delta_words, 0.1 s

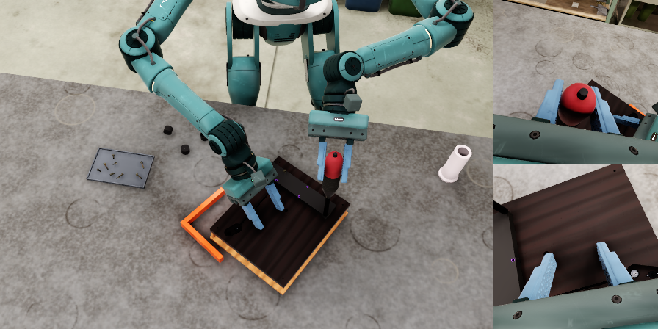R 53 1004 512, 43 79 -44, -71 0 -70, 56. L 170 827 506, -10 53 -84, -99 6 15, 34. Base. Camera 1830, 0 84 54, 100 0 0

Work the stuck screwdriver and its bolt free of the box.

R left 1 down 17 tipaway 1 tipleft 1 open 1 L left 9 down 2 away 1 tipaway 1 cw 1 tipright 1 close 23
